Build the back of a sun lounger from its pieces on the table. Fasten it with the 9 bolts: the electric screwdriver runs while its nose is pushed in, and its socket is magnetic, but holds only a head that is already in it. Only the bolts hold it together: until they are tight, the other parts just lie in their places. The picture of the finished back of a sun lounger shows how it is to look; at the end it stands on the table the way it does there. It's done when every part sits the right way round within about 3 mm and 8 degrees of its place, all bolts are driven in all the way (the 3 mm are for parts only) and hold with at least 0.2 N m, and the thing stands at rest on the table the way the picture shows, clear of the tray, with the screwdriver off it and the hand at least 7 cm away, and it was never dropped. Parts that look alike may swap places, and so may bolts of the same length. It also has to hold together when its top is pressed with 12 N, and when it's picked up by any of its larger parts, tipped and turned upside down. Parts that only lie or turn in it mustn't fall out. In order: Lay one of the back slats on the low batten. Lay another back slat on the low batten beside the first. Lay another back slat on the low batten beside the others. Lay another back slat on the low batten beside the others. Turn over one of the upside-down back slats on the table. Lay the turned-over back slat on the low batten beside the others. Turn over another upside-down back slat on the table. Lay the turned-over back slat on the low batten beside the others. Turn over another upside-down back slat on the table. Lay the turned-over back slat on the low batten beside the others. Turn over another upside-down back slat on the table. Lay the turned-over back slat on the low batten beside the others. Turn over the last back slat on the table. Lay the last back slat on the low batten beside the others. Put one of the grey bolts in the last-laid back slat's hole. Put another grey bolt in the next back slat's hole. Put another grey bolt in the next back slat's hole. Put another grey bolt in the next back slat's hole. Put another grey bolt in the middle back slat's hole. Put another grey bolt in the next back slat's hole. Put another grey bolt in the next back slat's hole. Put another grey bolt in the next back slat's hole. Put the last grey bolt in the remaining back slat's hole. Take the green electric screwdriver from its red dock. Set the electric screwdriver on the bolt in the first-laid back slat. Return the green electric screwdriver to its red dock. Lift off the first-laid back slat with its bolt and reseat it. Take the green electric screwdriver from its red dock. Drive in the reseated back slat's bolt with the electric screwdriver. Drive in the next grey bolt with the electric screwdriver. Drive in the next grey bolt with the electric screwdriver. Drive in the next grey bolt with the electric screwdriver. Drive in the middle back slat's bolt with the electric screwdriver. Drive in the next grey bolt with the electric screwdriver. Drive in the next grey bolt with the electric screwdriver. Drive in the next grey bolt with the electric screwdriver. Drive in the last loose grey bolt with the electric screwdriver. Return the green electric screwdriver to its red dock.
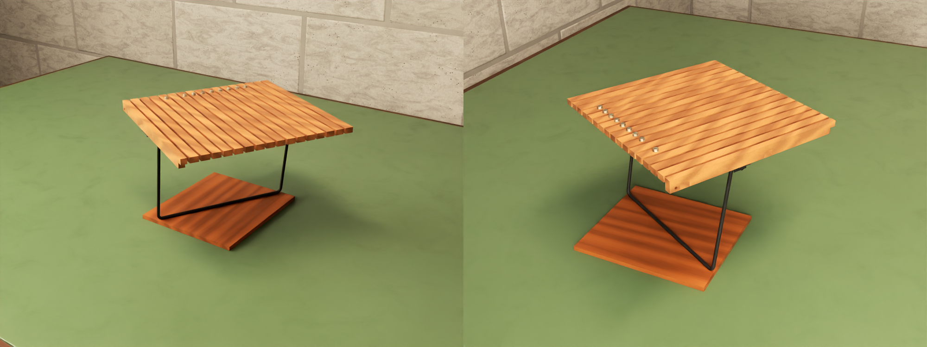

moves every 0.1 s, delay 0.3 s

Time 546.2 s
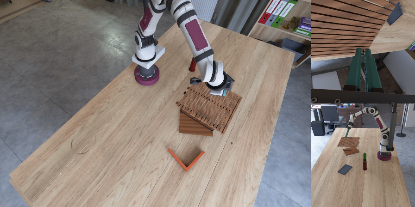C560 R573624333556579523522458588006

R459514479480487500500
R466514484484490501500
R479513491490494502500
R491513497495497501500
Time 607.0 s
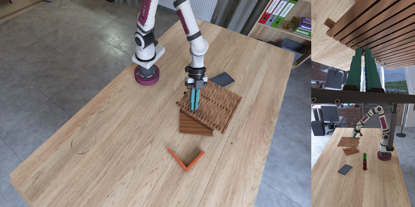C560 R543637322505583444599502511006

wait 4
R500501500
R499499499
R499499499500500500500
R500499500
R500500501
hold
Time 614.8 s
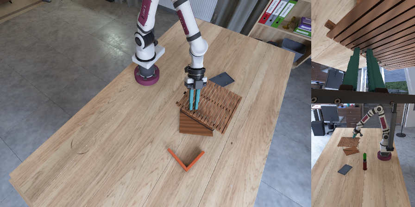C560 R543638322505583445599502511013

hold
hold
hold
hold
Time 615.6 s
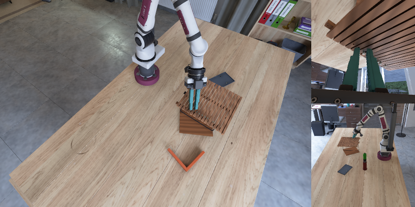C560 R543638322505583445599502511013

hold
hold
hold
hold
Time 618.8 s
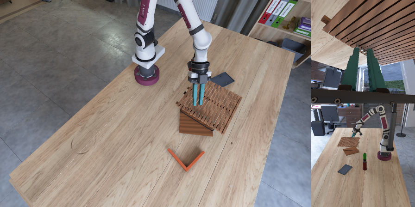C560 R548632326508583445599500514023

R545494529503492496500
R543494532503492496500
R540495534504492496500
R538496537505492496500
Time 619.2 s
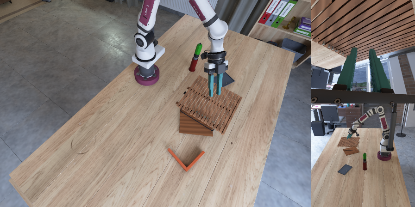C560 R569628336517584448597495524024

R538497540505492497500
R536502541505491498500
R533507542506492500500
R531513542506492501500
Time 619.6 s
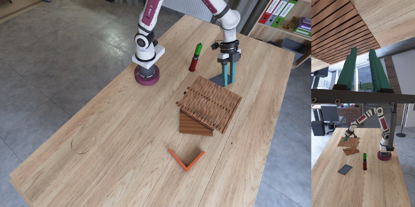C560 R586625351526585455593489534024

R529519541505492502500
R525525540505493503500
R521530538505493504500
R516534535505494505500
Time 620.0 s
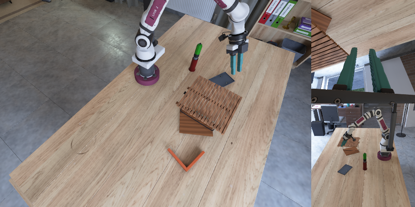C560 R601628369531588464589487544024

R512537533505495506500
R509540532504495507500
R507542532504495507500
R505543531504495507500
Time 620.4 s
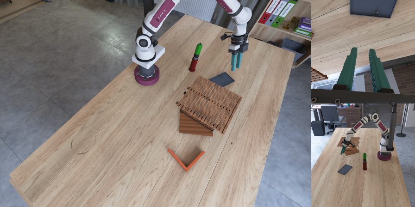C560 R610640386527592473585490551024

R503543529503495506500
R501541525503496505500
R501536520502497504500
R500524511501498502500
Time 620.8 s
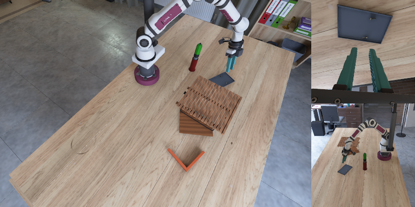C560 R614658400518596479582497557024

R500512504
R500505500501500500500
hold
hold
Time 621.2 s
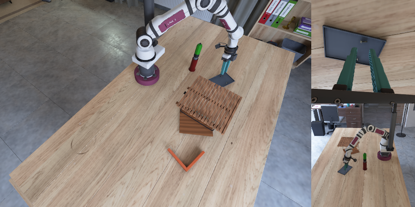C560 R614672408513597482580501561024

R500500500
hold
hold
hold
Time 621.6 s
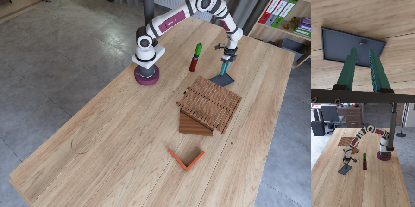C560 R614674408513598482580501561024

hold
hold
hold
hold
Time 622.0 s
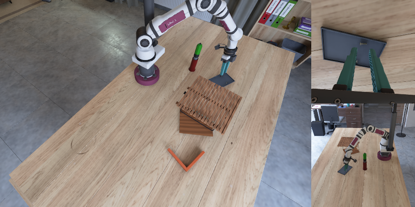C560 R614674408513598482580501561024

hold
hold
hold
hold
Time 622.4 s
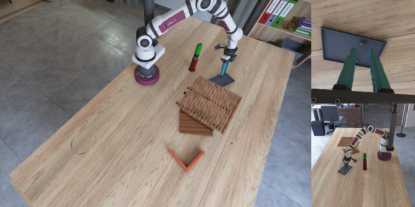C560 R614674408513598482580501561024

hold
hold
hold
hold
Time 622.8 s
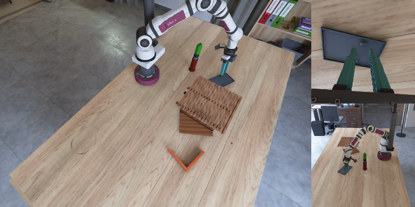C560 R614674408513598482580501561024

hold
hold
hold
hold
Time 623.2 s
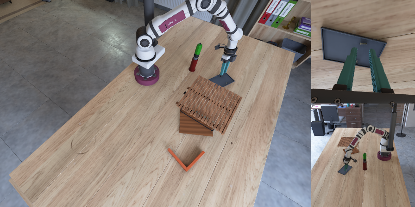C560 R614674408513598482580501561024

hold
hold
hold
hold
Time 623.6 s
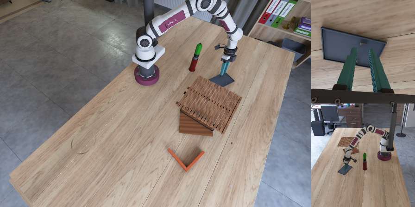C560 R614674408513598482580501561024

hold
hold
hold
hold
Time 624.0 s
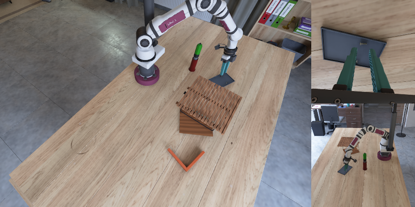C560 R614674408513598482580501561024

hold
hold
hold
hold
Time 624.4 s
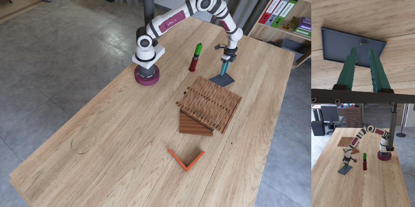C560 R614674408513598482580501561024

hold
hold
hold
hold
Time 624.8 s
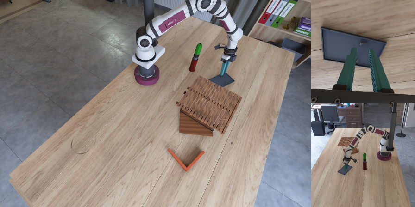C560 R614674408513598482580501561024

hold
hold
hold
hold
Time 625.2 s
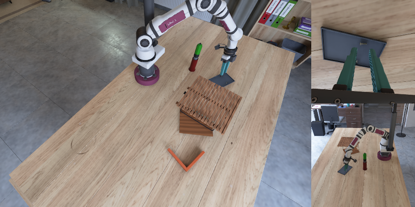C560 R614674408513598482580501561024

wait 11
R500502500
R502509498
R503514497500499500500
R502513498
R501510500
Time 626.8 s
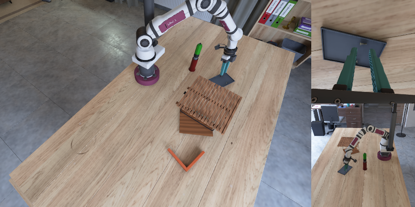C560 R614674408513598482580501561024

R500507500
R499503500
R499501500
R500501500
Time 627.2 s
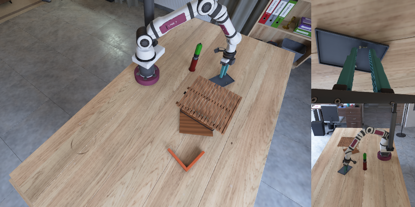C560 R615680407513598483579501561024

R500501500
R500501500500500500488
hold
hold
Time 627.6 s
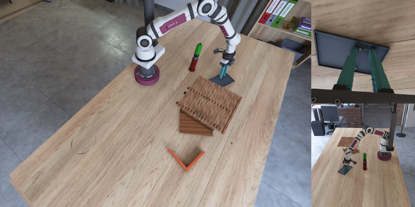C560 R615681407513598483579501561024

hold
hold
hold
R499501500500500500495
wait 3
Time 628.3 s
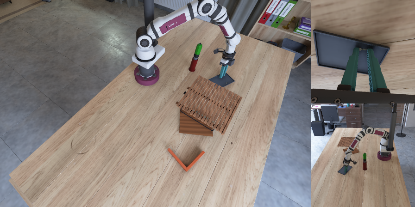C560 R615681407513598483579500561016

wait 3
R501497498500502500500
R504490494500506501500
R508488490500511500500
R511495485500515500500
R510503485500514500500
R505508492500508500500
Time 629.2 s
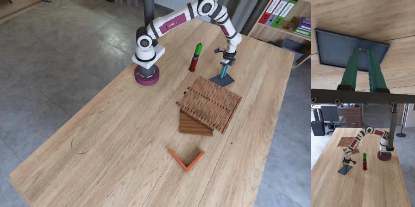C560 R616679406512598482582501558016

R502508498499502499500
R501506499
hold
R500501500
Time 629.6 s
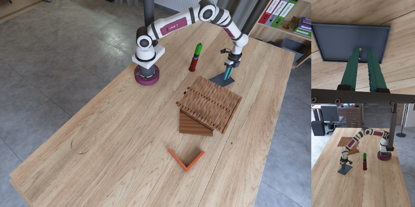C560 R619679401508598481591501542016

R500500500500500500514
R500500500500500500508
hold
hold
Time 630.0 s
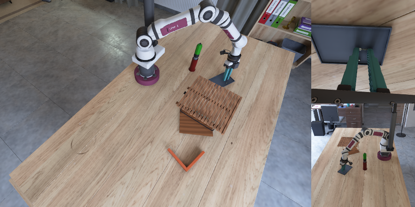C560 R619680401509598480591501542016

hold
hold
R500497500501502499500
R499490500503506497500
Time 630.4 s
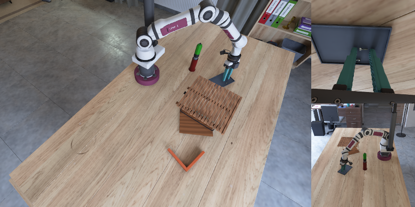C560 R619680401509598480591501542024

R498487500506512493489
R498492499511520488500
R497497500515525485500
R497498501517527485500
R497498500518526487500
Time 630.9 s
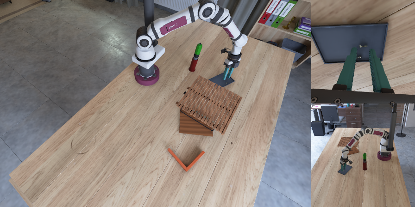C560 R619677401513598484594493533024

R497498500517523489500
R498498500515519492500
R499499500513515494500
R499499500511512495500
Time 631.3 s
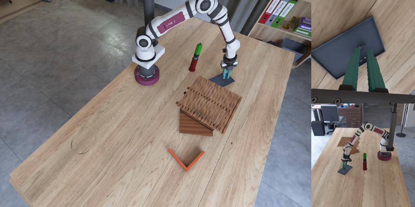C560 R617676401531595499595469490013

R499499500510510496500
R499499500510510496500
R500499500510510496500
R500499500511511496500
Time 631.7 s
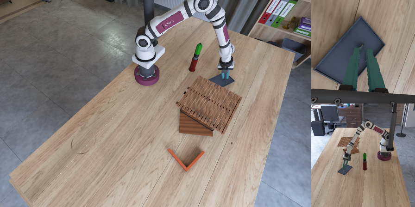C560 R617675401542591509585465461013

R499499501513512496500
R498498501517515496500
R498498500522519495500
R499498500525520494500
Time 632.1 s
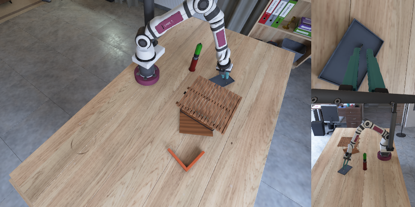C560 R616675401549586515575467443013

R499498499524518495500
R499498499519514497500
R499499500511508498500
R500500500505503499500
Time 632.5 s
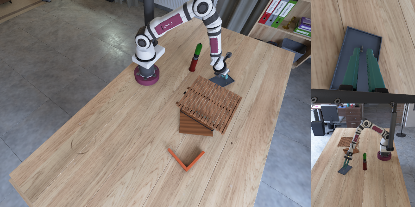C560 R615674401560575526555485418013

hold
hold
hold
hold
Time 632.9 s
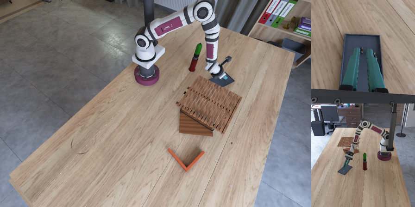C560 R615674401567568531542500409013

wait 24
R500501501
R504506502
R508510504
R507510504
R504509502
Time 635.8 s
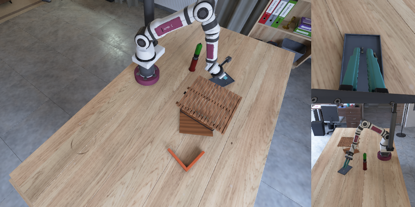C560 R615674401567568531542500409013

R502506501
R501503501
R501502500
hold
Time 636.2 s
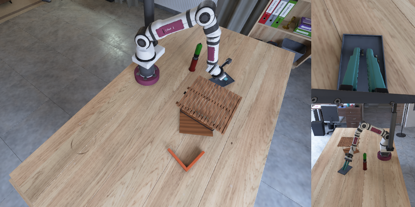C560 R618679402567568531542500409013

R500501499
R500501499500500500487
hold
hold
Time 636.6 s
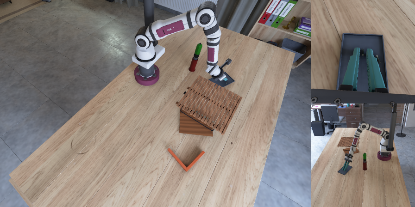C560 R618680403567568531542500409013

hold
hold
hold
hold
hold
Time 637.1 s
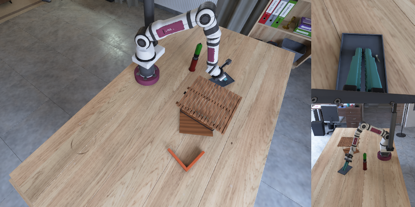C560 R618680402567568531542500409006

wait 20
R500491500
R500479498499499499500
R501466490495497496500
R501456481490493492500
R500451476487491490500
R498451475485491489500
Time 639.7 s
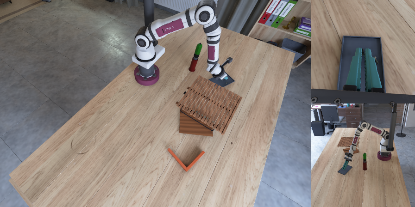C560 R618675402567567531543499410006

R494452476483491489500
R490453475482491489500
R485455474481491490500
R481456472478490491500
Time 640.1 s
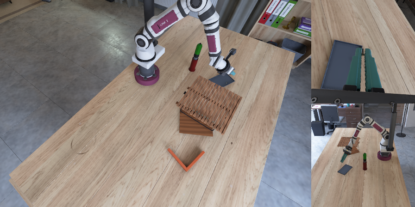C560 R618655392573563527551476417006

R478461469475489492500
R474465466472488494500
R470472464470487496500
R467480462468486498500
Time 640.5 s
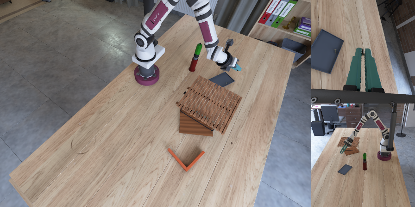C560 R611635381579558519555446436006

R464488461467485501500
R462497460467486505500
R461504460468486507500
R460509459469485509500
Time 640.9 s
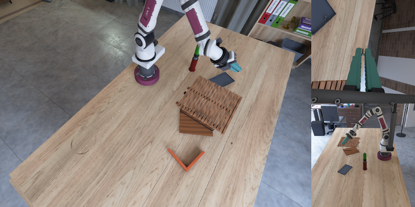C560 R598622365581558509559422478006

R458511461471484511500
R457511465473484512500
R455511469475484513500
R453510472476484514500
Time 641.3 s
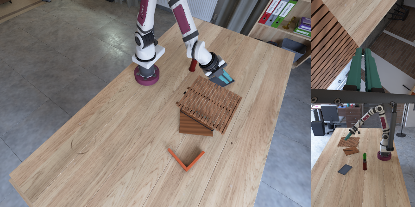C560 R581623348575566497564429529006

R451510474477484515500
R449510475479483516500
R454510478482485515500
R461511484486487513500
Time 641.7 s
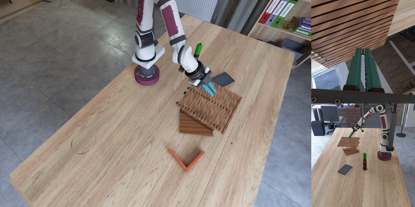C560 R564626335566574489562454563006

R474513491491492509500
R488514495496497504500
R496510498
R499505499
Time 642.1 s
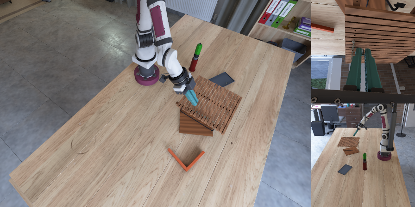C560 R542631325553582479548491587006

hold
hold
hold
hold
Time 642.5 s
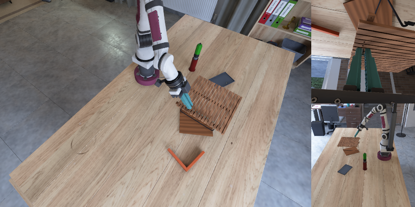C560 R539635324551583478546495589006

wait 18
R500501500
R500503500
R500503500
R500502500
R500502500
R500502500
